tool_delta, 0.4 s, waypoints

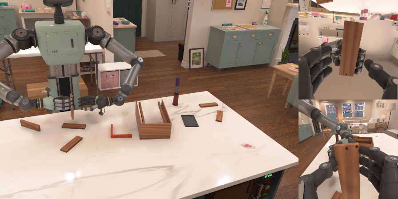R -431 734 1351, 92 5 38, 38 -4 -92, 39, tips 0 -29 144, 23 27 146, 0 28 146, -23 28 146. L -366 778 1381, -92 0 -39, 39 1 -92, 61, tips 0 40 145, 23 -39 147, 0 -39 147, -23 -39 147. Base. Camera 1729, 2 46 89, 100 -5 0

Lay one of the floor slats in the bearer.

R507498509500506503485t500510498i500495499m500495499r500495499 L499499499500501500500t500501500i500500499m500500499r500500499 B500500500
